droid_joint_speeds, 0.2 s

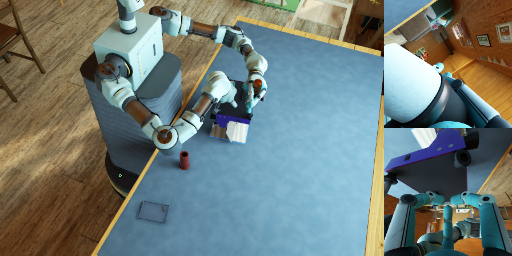R joints 81 28 -67 107 -115 89 87, 483 18 999, 7 57 -82, -82 50 28, 14, tips 0 -15 132, 13 7 133, -13 7 132. L joints 74 26 -68 87 -58 29 29, 607 -90 1107, 24 -97 -2, 97 24 2, 22, tips 0 -22 138, 13 -12 155, -16 -9 156. Torso joints 319. Base. Camera 718 -947 2034, -24 57 -79, 92 40 1

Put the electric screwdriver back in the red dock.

[0.00, 0.00, 0.00, 0.00, 0.00, 0.00, 0.00, 0.90, 0.000, 0.000, 0.000, 0.000, 0.000, 0.000, 0.000, 0.000, 0.000, 0.00, 0.00, 0.00, 0.00, 0.00, 0.00, 0.00, 0.82, 0.000, 0.000, 0.000, 0.000, 0.000, 0.000, -0.009, 0.001, 0.005, 0.000, 0.000, 0.000, 0.00]
